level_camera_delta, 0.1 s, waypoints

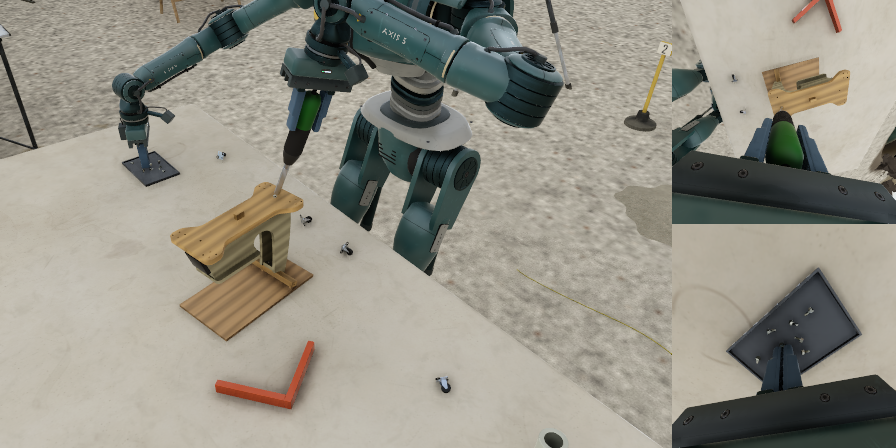R -505 784 1332, 0 100 0, 21 0 -98, 2. L -54 449 894, -28 96 0, -88 -26 -40, 34. Base. Camera 800, 0 60 80, 100 0 0

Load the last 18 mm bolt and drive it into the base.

R511478487493507494498 L478476508494500485466 B500500500
